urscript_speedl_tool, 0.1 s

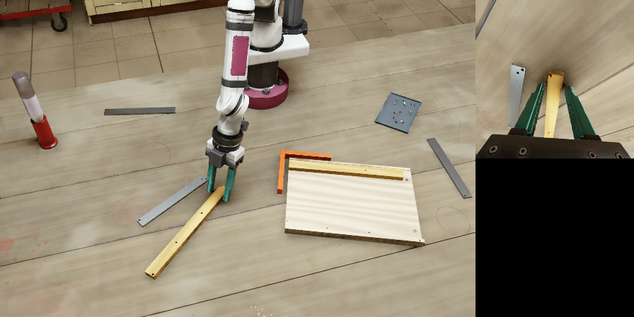R -47 884 695, -14 97 -22, 84 0 -55, 37. Camera 1668, 0 74 67, 100 0 0

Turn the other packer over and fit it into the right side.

speedl(in_tool([0.007, 0.000, 0.027, 0.00, 0.00, 0.00]), a=5)
rq_move(137)
